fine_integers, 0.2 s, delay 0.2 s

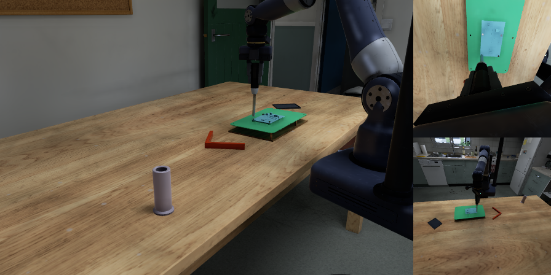R 583 -17 193, 0 0 -100, -79 -61 0, 28. Base. Camera -385 862 417, 78 -53 -33, -57 -82 -1
58318,-1710,19278,28219,-13793,-16,2771,0,0,0

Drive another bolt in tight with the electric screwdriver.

57118,-4544,20550,28201,-13789,78,0,-8,12,1
